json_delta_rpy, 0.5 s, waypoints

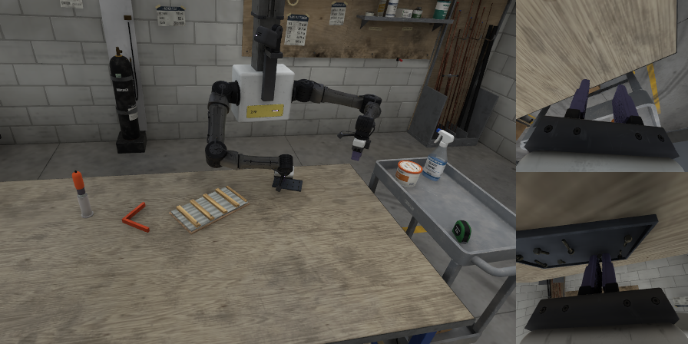R 376 26 24, -54 21 -82, -37 -93 0, 6. L 465 371 169, 0 0 -100, -73 68 0, 39. Base. Camera 1700 -562 969, -80 27 -54, 28 96 6

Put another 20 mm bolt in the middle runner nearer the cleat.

{"right": {"position": {"x": 20.8, "y": -28.8, "z": 22.9}, "rotation": {"roll": -6.9, "pitch": -2.4, "yaw": -8.0}, "grip": 0.00}, "left": {"position": {"x": -0.2, "y": -0.1, "z": 0.0}}, "base": {"forward": 0.1, "left": 0.0, "turn_left": 0.0}}
